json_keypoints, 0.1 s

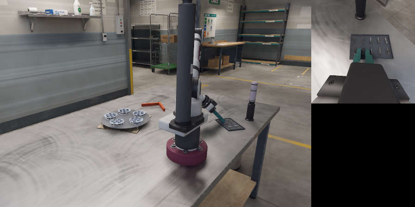R 19 -395 22, -47 -52 -71, -74 67 0, 13. Camera -425 704 510, 61 -72 -33, -77 -64 -1
{"arm": {"points": [76.2, -332.1, 106.6, 31.7, -406.1, 21.7, 7.2, -383.9, 21.6]}}

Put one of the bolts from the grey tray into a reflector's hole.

{"arm": {"points": [76.2, -332.2, 102.6, 31.7, -406.2, 17.7, 7.2, -383.9, 17.6]}}
